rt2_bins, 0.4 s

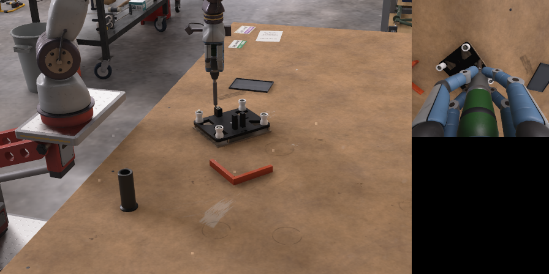R 693 257 196, 0 0 -100, -23 97 0, 5, tips 21 -11 145, 18 10 145, -18 4 145, -18 -7 146. Base. Camera 1272 -1524 928, -29 84 -46, 95 31 -4

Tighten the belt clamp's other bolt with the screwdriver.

0 128 128 125 128 128 128 255 128 128 128 128 128 128 128 128 128 128 128 128 128 128 128
